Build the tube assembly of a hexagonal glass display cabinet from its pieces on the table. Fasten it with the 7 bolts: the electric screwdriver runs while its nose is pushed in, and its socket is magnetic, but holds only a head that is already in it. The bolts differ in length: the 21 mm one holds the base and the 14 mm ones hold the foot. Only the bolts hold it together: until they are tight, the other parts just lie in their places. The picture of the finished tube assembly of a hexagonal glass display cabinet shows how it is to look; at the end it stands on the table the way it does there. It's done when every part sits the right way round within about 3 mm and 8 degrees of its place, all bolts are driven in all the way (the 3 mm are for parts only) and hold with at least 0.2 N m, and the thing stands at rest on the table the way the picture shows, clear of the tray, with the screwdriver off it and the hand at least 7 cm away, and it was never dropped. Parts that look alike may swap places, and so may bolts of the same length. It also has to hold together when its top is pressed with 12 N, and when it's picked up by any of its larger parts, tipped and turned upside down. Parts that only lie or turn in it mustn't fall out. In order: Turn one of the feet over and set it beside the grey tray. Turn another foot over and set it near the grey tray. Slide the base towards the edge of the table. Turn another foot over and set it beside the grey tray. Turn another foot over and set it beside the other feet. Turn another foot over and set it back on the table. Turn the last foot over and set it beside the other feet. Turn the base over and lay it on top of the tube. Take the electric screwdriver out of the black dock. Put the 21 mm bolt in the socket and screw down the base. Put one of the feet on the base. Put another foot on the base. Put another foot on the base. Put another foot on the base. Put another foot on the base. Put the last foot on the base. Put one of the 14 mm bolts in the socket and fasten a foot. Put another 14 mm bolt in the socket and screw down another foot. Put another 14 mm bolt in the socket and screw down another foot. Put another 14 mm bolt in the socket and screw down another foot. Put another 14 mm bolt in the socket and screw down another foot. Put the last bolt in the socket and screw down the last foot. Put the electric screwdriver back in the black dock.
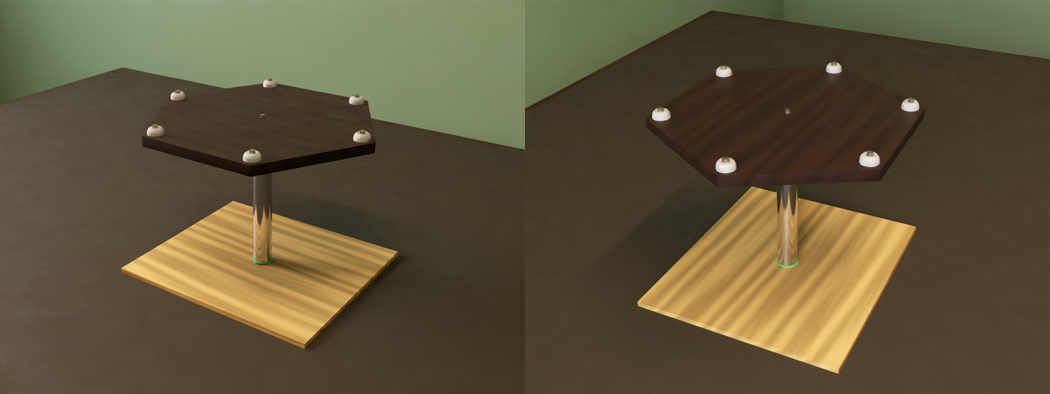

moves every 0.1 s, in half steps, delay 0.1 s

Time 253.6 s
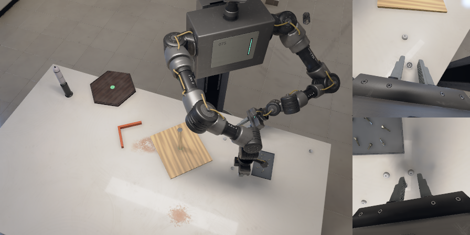C556 R569841400500600500490500401030e518741413 L574844462430571488484501599030e678793497

L500510500
L500510500
L502510499
L500510500
L500510500
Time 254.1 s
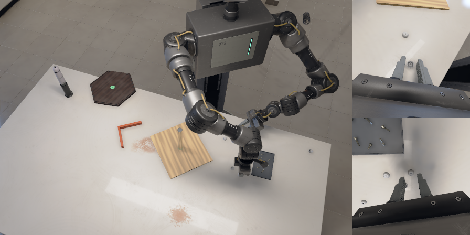C556 R569841400500600500490500401030e518741413 L574846462430571488484500599028e678795498

L500508500
L500508500
L500508500
L500506500
L500506500
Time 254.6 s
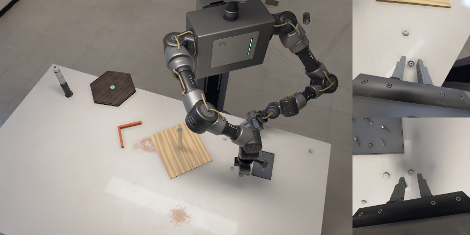C556 R569841400500600500490500401030e518741413 L574848462430571488484500599028e677795499

L500500500
hold
hold
hold
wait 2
L500500500500500500496
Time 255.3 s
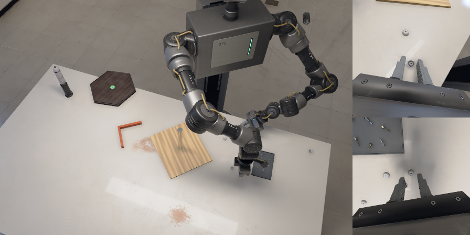C556 R569841400500600500490500401030e518741413 L574848462430571488484501599028e677796499

hold
hold
L500500500500500500505
L500500500500500500505
L500500500500500500505
L500500500500500500505
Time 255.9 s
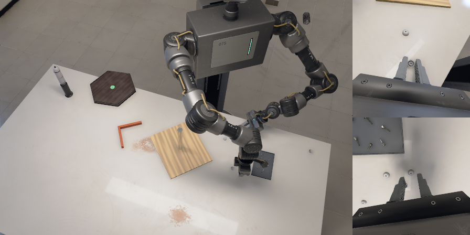C556 R569841400500600500490500401030e518741413 L574848462430571489484500599018e677795499

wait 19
R500498503500500497505 L500498500
R502488509501502492500 L500490500
R503474516501504482500 L499480498
R504452527504506466500 L497468497500498500500
R503432539505510452497 L497456490503494503500
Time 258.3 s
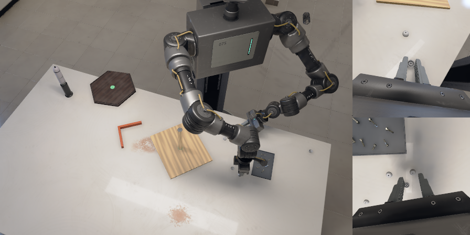C556 R569839402505600500488501401035e513740412 L574847462430571488484500599018e678795498

R506414546508512440500 L497446474509484508500
R509404552508512434500 L496440457514474514500
R510398556512512432500 L497444438521464519500
R508398561512512432500 L498448427526458525500
R508404558513510433500 L501452422528452531500
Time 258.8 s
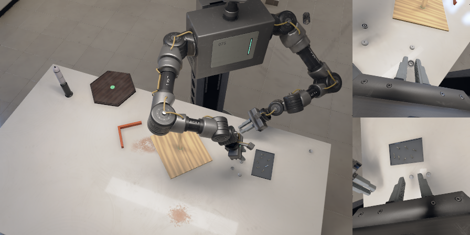C556 R571818414552585503483514403032e476741411 L573834454427566483468489594018e679791495

R511416552512508439500e399548540 L505454424529450533500
R521436542511506453500 L507456430530452535500
R529462530508504465500 L508458437532456536500
R536490520505502481500 L509462441531458539500
R536508510502500490500 L510464446533460540500
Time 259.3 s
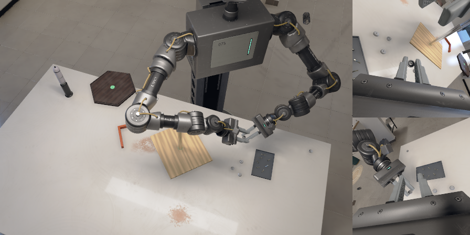C556 R575800425584554504486530406032e455751419 L574822435421551467442454568018e679793496

R528510503 L511468453531462542500
R517510502 L511470460532464543500
L514474466534466545500
L516476469533468548500
L521480475534470552500
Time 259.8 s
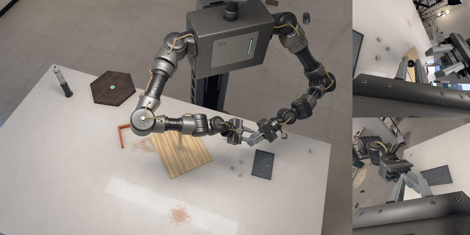C556 R581802427586550505487531406032e459756418 L577814424418533453450419530018e677798502

L522482482534472552500
L524484491533476550500
L524484498531478552500
L528490503531480555500
L530494509531482557500
